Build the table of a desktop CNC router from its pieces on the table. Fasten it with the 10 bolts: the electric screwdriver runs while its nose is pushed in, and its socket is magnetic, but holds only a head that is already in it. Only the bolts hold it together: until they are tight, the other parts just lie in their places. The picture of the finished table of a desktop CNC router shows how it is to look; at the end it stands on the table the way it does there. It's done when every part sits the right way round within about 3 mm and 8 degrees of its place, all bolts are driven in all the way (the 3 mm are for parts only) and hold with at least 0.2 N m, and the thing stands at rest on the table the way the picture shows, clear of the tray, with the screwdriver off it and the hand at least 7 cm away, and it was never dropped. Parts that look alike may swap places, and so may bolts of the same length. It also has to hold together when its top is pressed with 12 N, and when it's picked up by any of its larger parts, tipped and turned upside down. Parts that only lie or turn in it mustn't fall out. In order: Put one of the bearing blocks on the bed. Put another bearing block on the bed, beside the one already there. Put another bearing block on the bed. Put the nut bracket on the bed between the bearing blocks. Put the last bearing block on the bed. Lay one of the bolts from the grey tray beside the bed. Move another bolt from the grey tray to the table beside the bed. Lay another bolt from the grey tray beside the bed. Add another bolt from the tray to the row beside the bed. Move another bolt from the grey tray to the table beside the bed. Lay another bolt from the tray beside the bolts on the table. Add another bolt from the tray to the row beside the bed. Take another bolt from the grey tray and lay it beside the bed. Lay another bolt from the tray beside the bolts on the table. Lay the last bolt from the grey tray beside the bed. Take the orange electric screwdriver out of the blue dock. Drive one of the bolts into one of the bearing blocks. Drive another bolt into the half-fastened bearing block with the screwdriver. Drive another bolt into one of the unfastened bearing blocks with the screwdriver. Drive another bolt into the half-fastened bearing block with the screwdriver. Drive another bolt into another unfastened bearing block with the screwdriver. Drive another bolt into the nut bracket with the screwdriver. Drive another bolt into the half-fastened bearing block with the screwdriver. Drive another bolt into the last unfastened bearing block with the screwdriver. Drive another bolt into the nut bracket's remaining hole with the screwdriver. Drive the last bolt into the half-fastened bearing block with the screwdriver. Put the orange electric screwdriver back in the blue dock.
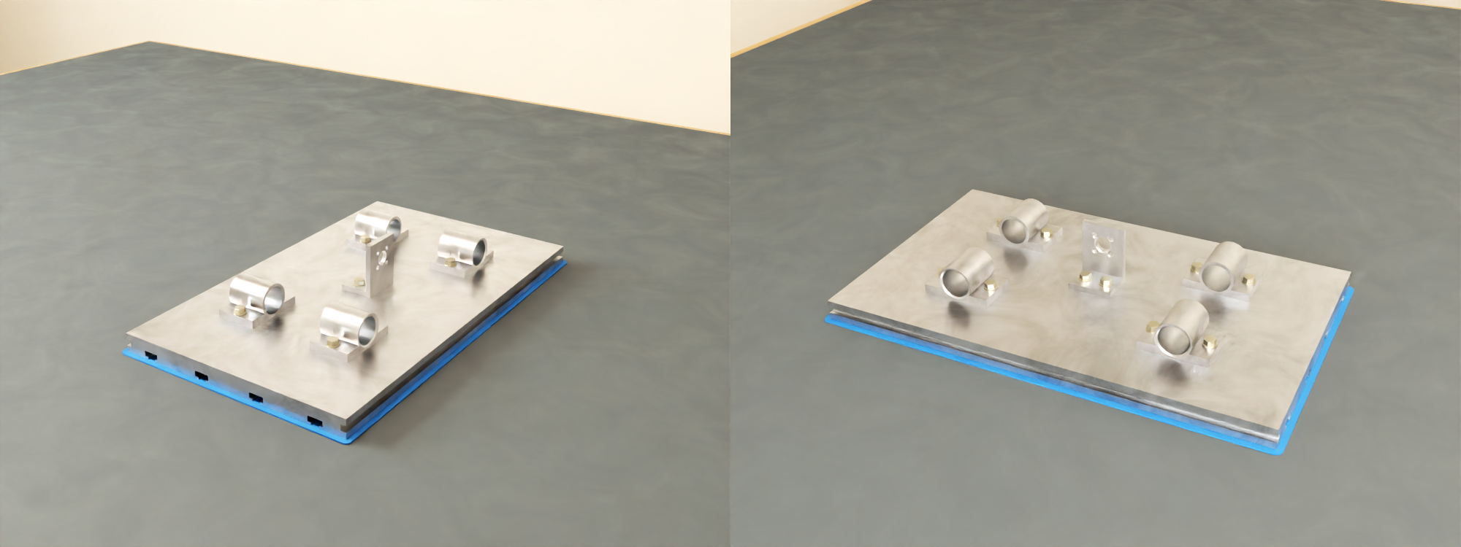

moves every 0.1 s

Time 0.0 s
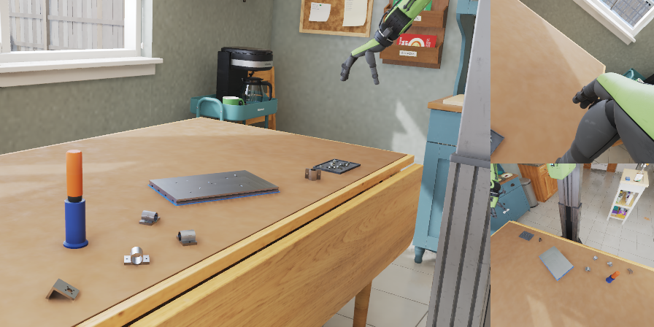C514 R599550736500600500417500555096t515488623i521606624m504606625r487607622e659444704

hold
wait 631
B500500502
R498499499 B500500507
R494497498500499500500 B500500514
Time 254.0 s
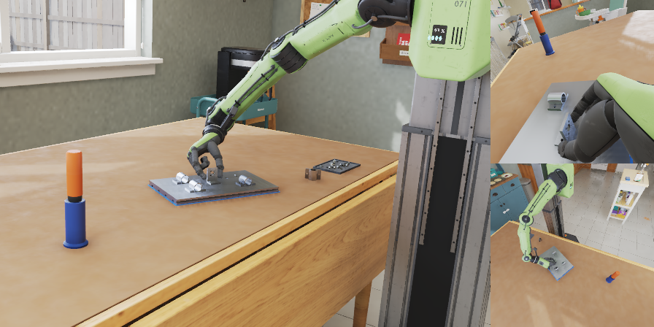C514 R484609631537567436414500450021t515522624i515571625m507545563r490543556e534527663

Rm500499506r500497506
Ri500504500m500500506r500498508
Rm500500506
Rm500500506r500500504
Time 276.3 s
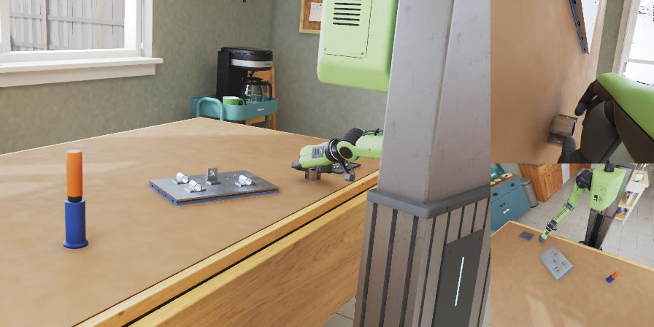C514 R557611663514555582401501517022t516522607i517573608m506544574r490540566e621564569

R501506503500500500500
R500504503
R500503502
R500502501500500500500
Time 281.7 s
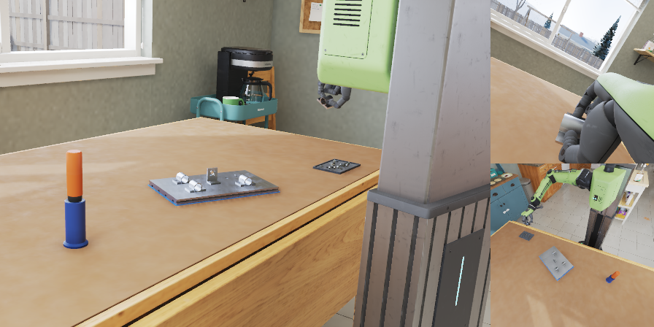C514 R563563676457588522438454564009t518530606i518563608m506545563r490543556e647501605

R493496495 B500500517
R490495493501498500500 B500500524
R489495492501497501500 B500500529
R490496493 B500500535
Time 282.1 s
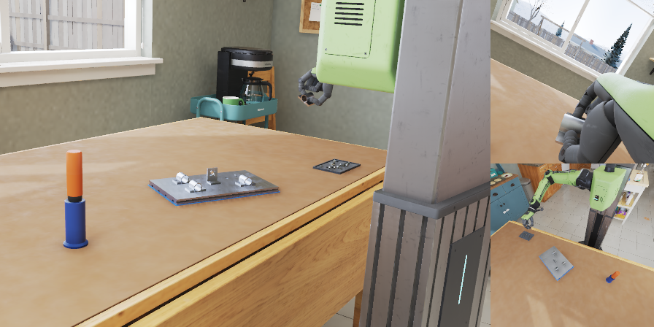C514 R546561672454587518432453556009t518530606i518563608m506545563r490543556e640500610

R492495493500498500500 B500500540
R492495493501498500500 B500500546
R492496493501498500500 B500500550
R493496492500498500500 B500500556
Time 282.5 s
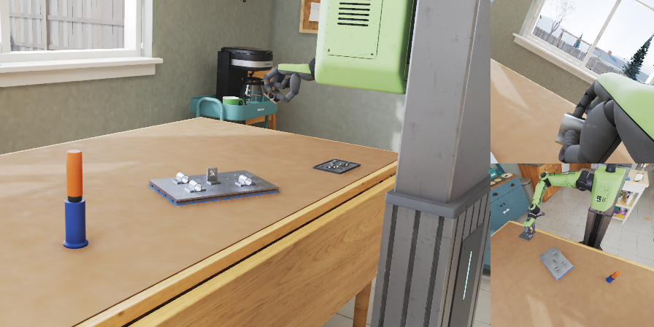C514 R520559664452587511424452544009t518530606i518563608m506545563r490543556e625500619

R494496493500498500500 B500500560
R494496492500498501500 B500500565
R495496493500498501500 B500500569
R496496493500498500500 B500500572
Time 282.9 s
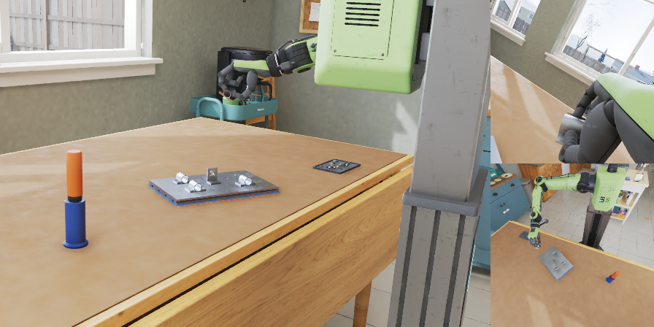C514 R488557648450586499416452525009t518530606i518563608m506545563r490543556e602499628

R497497494500498500500 B500500575
R497498494 B500500578
R498497494501499500500 B500500581
R498497495501499500500 B500500583
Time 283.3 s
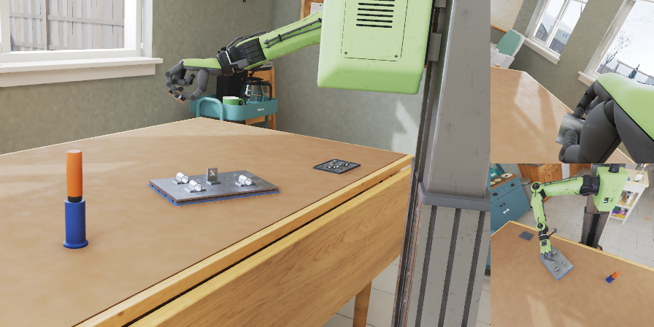C514 R460556627451587488413452506009t518530606i518563608m506545563r490543556e571498633

R499498495500499500500 B500500584
R500499496500499500500 B500500586
R500498497500499500500i501492496 B500500586
B500500587
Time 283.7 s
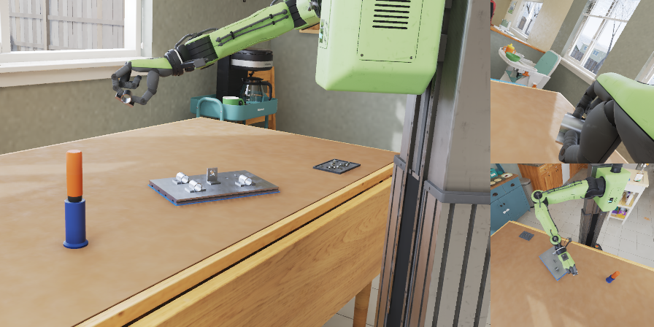C514 R433556594456587476414452482009t518530606i518563608m506545563r490543556e538497630

R500499498 B500500587
B500500586
B500500585
R500500501 B500500583
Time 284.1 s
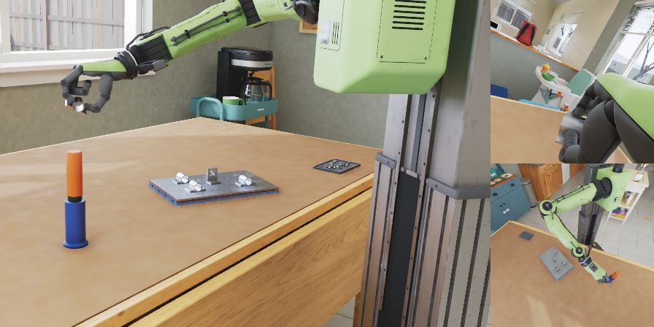C514 R413555552465587464423452459009t518530606i518563608m506545563r490543556e507497619

R500501502 B500500582
R500501502 B500500580
R499501503500501500500 B500500577
R498501504 B500500573
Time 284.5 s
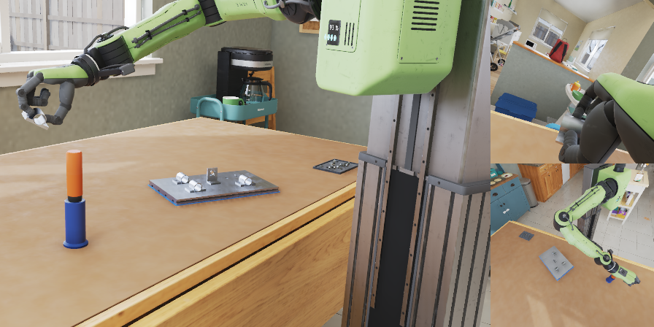C514 R405556515474587457434452442009t518530606i518563608m506545563r490543556e482497601

R498502504500502500500 B500500569
R497502505t499503499 B500500565
R497502505500502500500 B500500562
R496503505 B500500557
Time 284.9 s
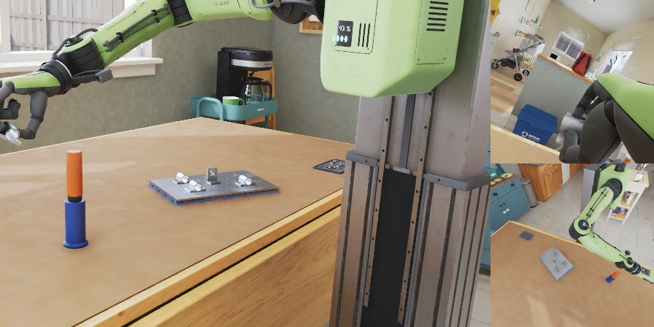C514 R404557486482587454445452432009t517530606i518563608m506545563r490543556e465498583

R496503505500502500500 B500500552
R495503506500502500500 B500500547
R494503507500502500500 B500500542
R493503507500502500500 B500500536
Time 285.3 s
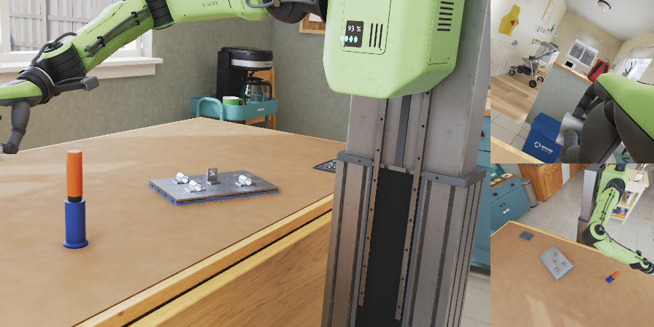C514 R405558466487587452453452426009t517530607i518563608m506545563r490543556e455499568

R493504507500502500500 B500500531
R493504507501502500500 B500500525
R492504507501502499500 B500500519
R491504507500503499500 B500500512
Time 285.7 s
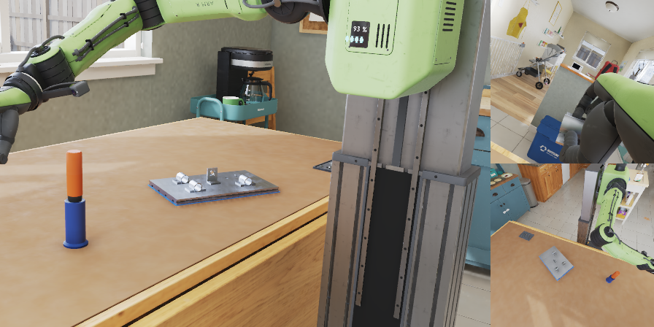C514 R405560458490587452455453424009t517530607i518563608m506545563r490543556e450500559

R491505508 B500500506
R492504508500502500500 B498500502
R493503507501502500500 B493500500
R496502505 B485500499
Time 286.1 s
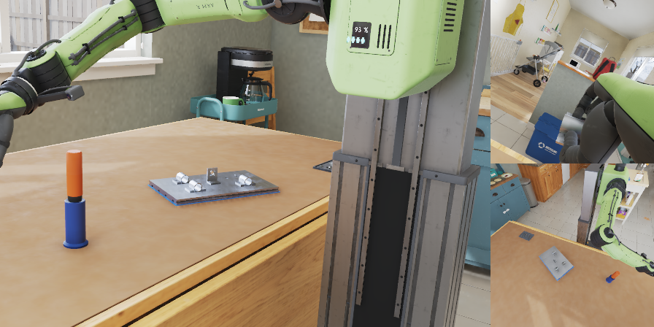C514 R402563461489588453453454425009t517530607i518563608m506545563r490543556e451501559

R498500504500501500500 B477500499
B469500500
B462500500
B456500500
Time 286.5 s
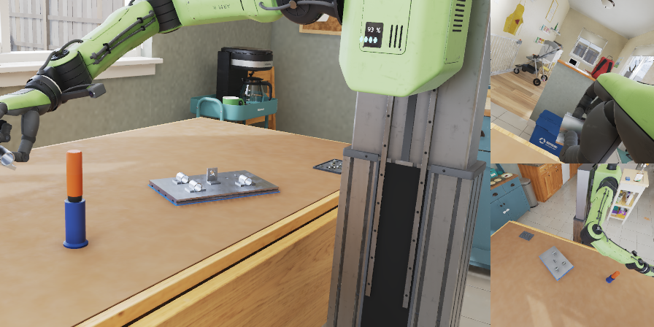C514 R408563471489588453452454425009t517530607i518563608m506545563r490543556e458501569

B450500500
B445500500
B440500500
B436500500
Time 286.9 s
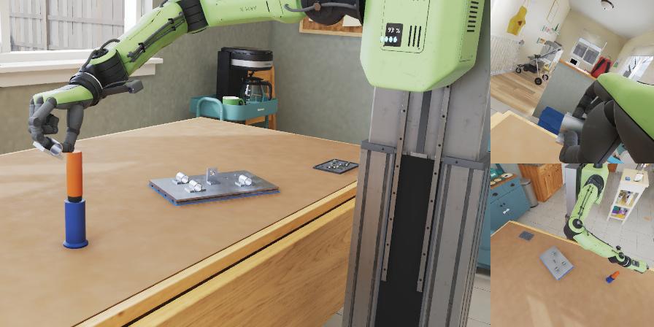C514 R423563493489588453452454425009t517530607i518563608m506545563r490543556e471501589

B433500500
B430500500
B428500500
B427500500
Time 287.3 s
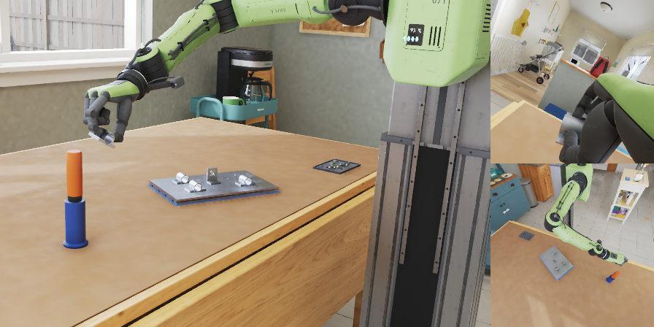C514 R438563515489588453452454425009t517530607i518563608m506545563r490543556e487501614

B428500500
B429500501
B430500501
B432500500
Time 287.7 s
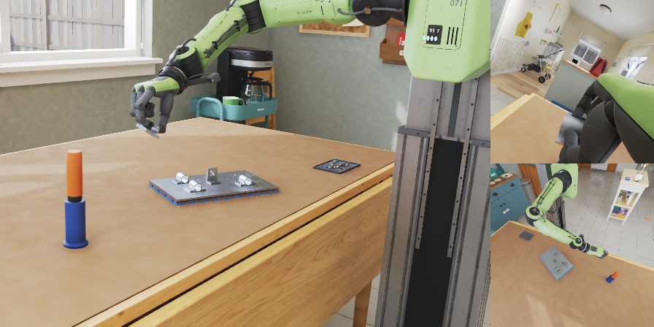C514 R455562541489587453453454425009t517530607i518563608m506545563r490543556e504501639

B435500500
B440500500
B445500500
Rt500504498 B450500500
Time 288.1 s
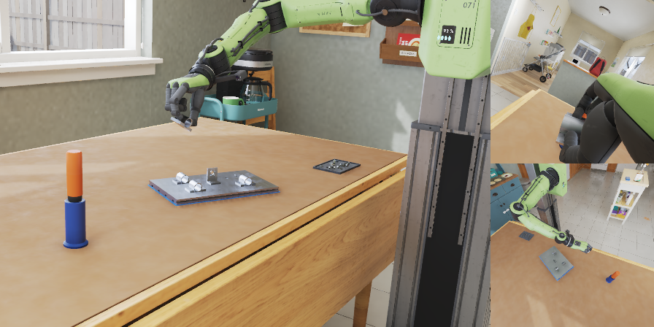C514 R471562565489587453453454425009t517530607i518563608m506545563r490543556e519501661

B456500500
B463500500
B470500500
B477500500
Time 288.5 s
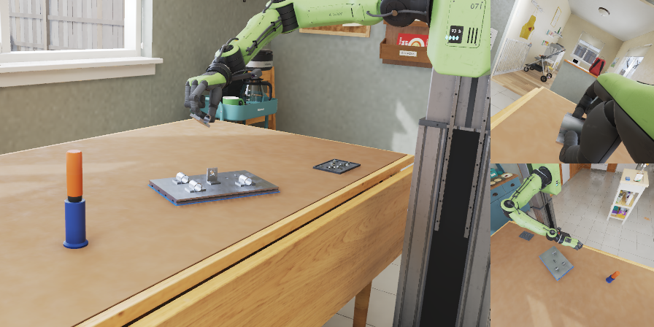C514 R480562578489587453453454425009t517530606i518563608m506545563r490543556e528501675

B484500500
B492500500
hold
hold
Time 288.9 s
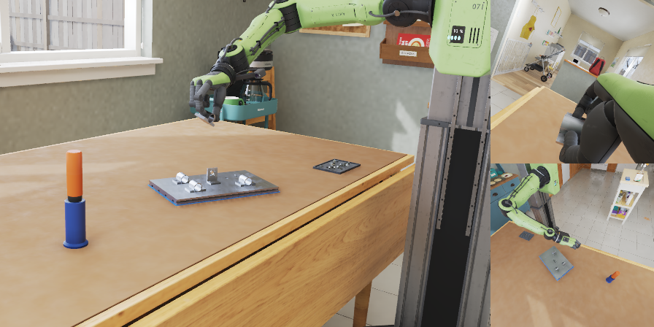C514 R481562580489587453453454425009t517530606i518563608m506545563r490543556e530501678

hold
hold
hold
R501500500
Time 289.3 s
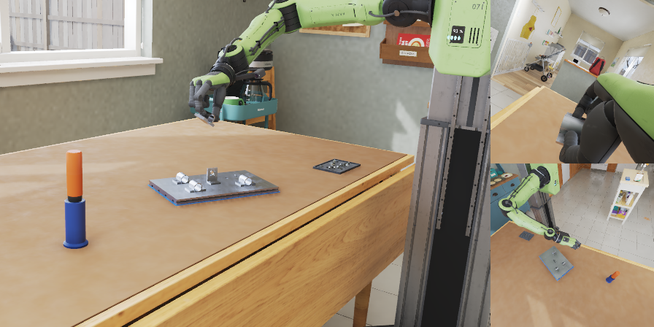C514 R481562580489587453453454425009t517530606i518563608m506545563r490543556e530501678

hold
hold
hold
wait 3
R500500500
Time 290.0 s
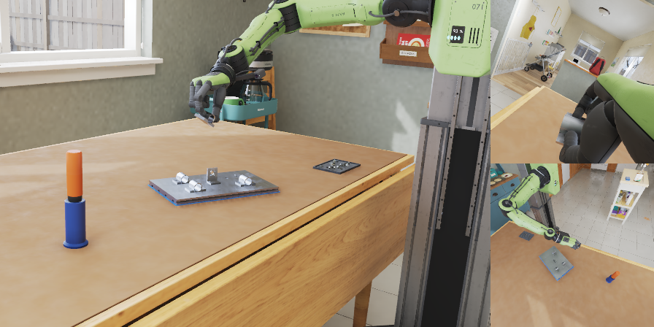C514 R481563580489588453453454425009t517530606i518563608m506545563r490543556e530501678

R498504505500501498500
R496510511501503496500
R493516517501504495500
R491519522502505494500
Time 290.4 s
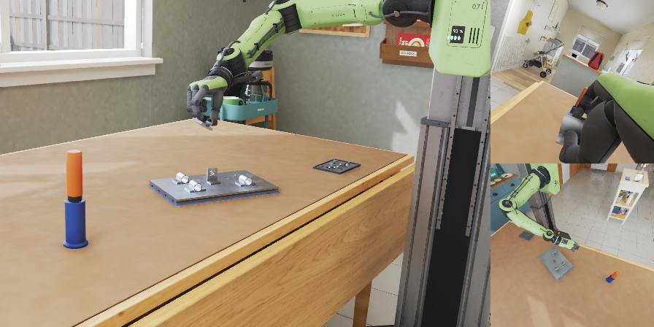C514 R479567584491588454448457426009t517530606i518563608m506545563r490543556e531502679

R489521528503506493500
R487522533503506492500
R487524537503507492500
R488525541504508491500
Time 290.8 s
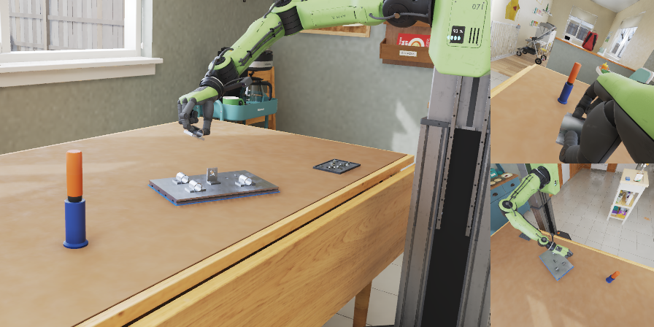C514 R474576598498591459437466430009t517530606i518563608m506545563r490543556e532503680

R490524544505508491500
R492522546505507491500t501504498
R497522546504507491500
R502523546503507490500
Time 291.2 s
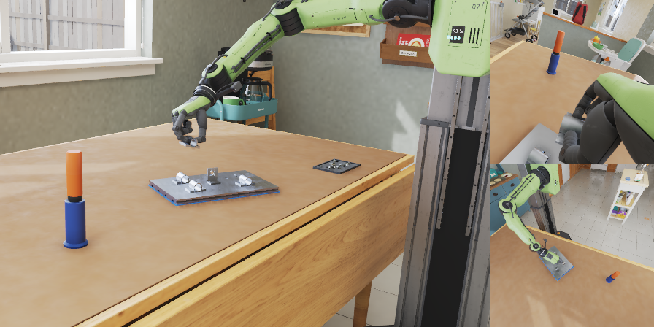C514 R470585615505593464427479435009t518530606i518563608m506545563r490543556e533503682

R509524543502506490500
R516524539501505490500
R523524533499504489500
R528523528498503490500
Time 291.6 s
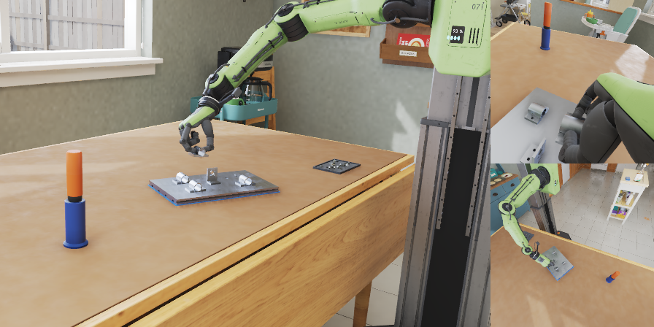C514 R476597635518592465419493442009t518530606i518563608m506545563r490543556e536507685

R530522523497502491500
R530519518496502492500
R528516513496501493500
R525513509496501494500t500504498
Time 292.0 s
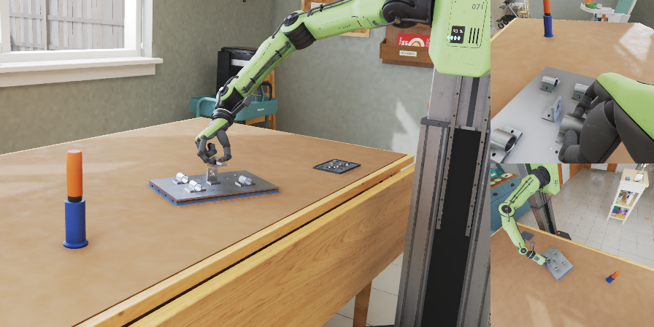C514 R487605643527588460417500444009t518530606i518562608m506545563r490543556e542512690

R523511506496501495500
R520509504496501496500
R513505502
R505502500499500499500
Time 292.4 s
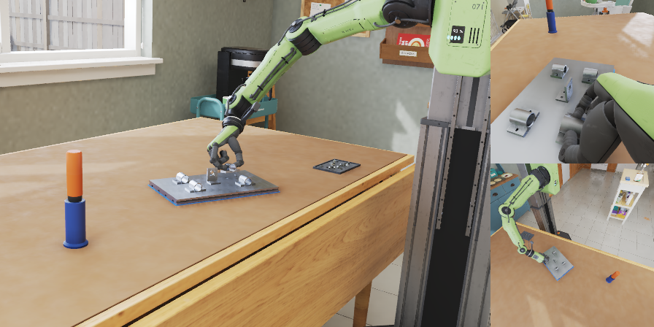C514 R497610646532583455416503445009t518530606i518563608m506545563r490543556e546516693

R501500499
hold
hold
hold
hold
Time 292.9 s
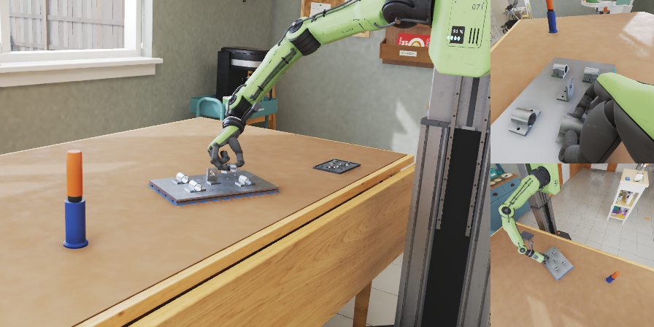C514 R497610645533583454417503445009t518530606i518563608m506545563r490543556e546516693

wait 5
Rt499504498
hold
R500498500
R500493500
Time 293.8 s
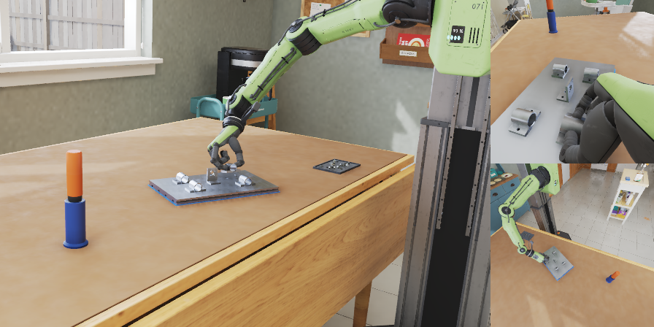C514 R497609646533583454417503445009t517530606i518563608m506545563r490543556e546516693

R500488500
R501489500
hold
hold
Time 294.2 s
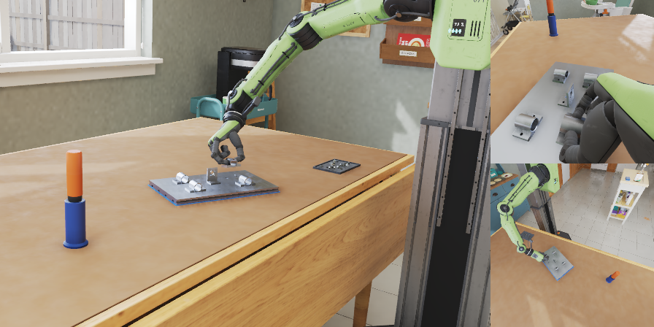C514 R497606646533583455417503445009t517530606i518563608m506545563r490543556e546512693

hold
hold
hold
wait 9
R500500499
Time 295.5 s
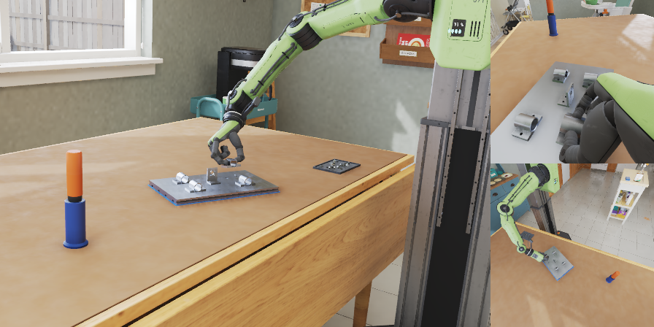C514 R497606646533583454417503445009t517530606i518563608m506545563r490543556e546512693

R500503498503500501500
R501506497506501501500
R502508498508501502500
R502508498508501503500
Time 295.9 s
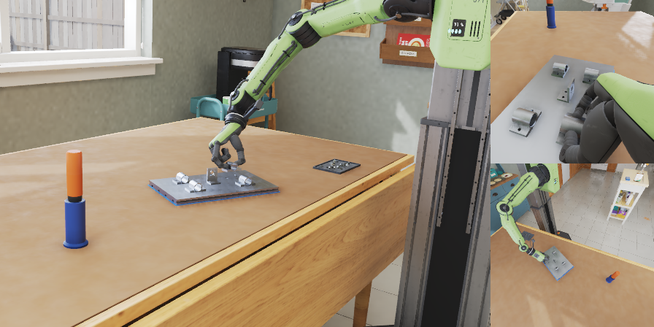C514 R497608645531586460416505446009t517530606i518563608m506545563r490543556e546511693

R501507498507501503500
R501506498505501503500
R500505499503501503500
R500504500502501502500
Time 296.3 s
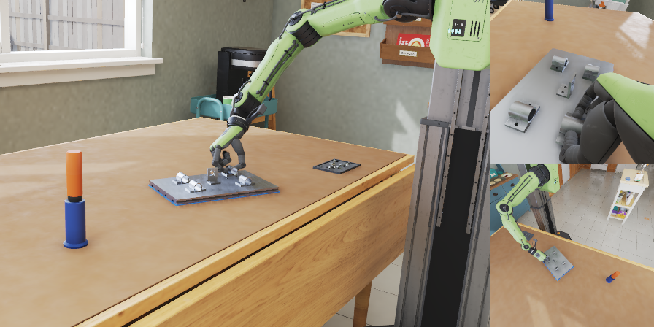C514 R497611645525591467415505448009t517530606i518563608m506545563r490543556e546510693

hold
R500502500501500501500
R500503500501500502500
R500503500501500502500
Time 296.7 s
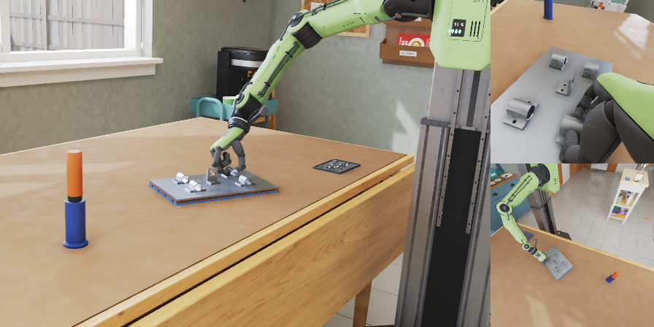C514 R497613645523592468414504448009t517530606i518563608m506545563r490543556e546511693

R500502500501500501500
R500502500501500501500
hold
Rt501505498i502491496
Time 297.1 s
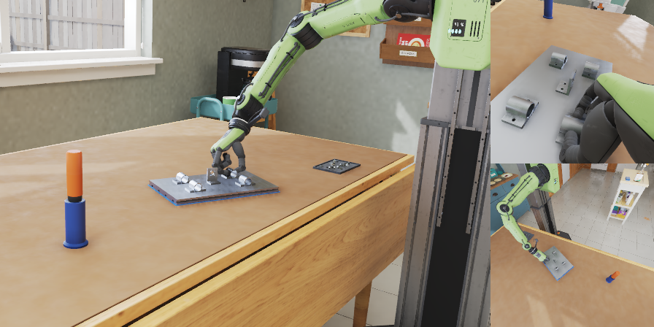C514 R497613645522593469414503449008t517530607i518562608m506545563r490543556e547512693

Ri502492497
Ri501492497
Rt500506497
R501500499
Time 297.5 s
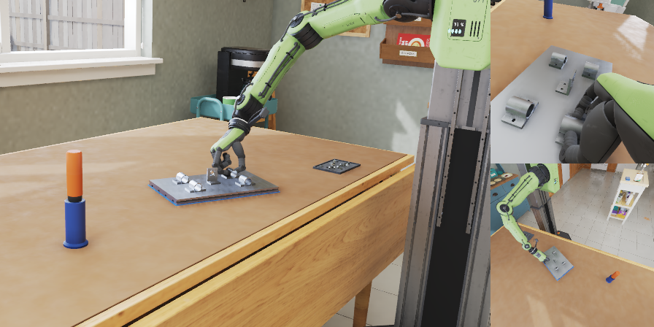C514 R497613645522593469414503449008t517530607i518562608m506545563r490543556e547512693

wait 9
Rt500504498i501495498
Rt500501499i500498499
Rt500499500i500501500
Rt500498500i500502500
hold
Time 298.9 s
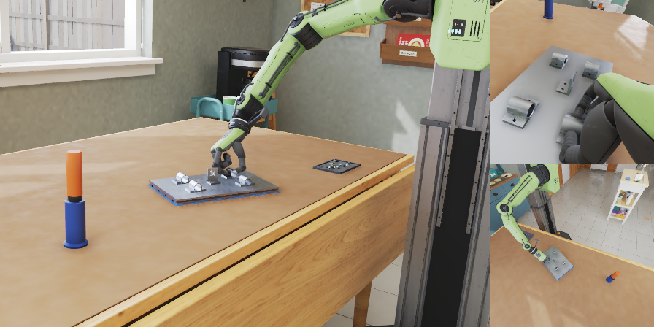C514 R497613645522592469414503449010t517529607i518563608m506545563r490543556e547512693

Rt500499500i500502500m500499502r500499502
Rt500496500i499505500m500499505r500498505
Rt499489500i498513499m500498507r500499505
Rt498489501i498513499m500499507r500499506
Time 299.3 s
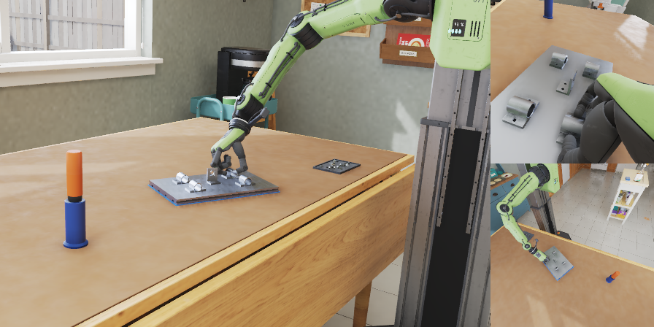C514 R497613645522592469414503449021t517522607i517572608m506543568r490541561e547512693

Rt498492500i498511499m500500506r500499505
R500500500t499497500i499506500m500501505r500499504
Rt500499499i500501500m500501505
Ri500498500r500500501
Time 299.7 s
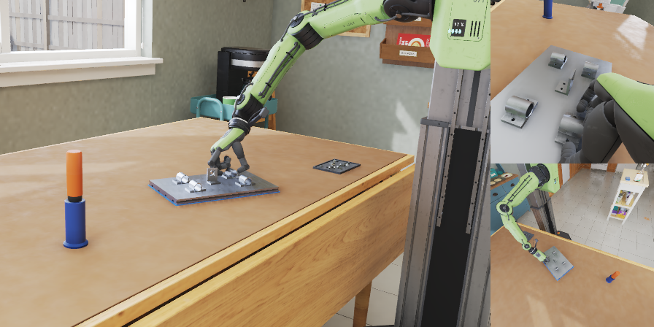C514 R497613645522593469414503449030t516517607i516579607m506543572r490540565e547512693

R500497499500500498500m500501505r500500501
R500494500500499497500m500501505
R499491500500497496500
R498489501499497496500m500500499
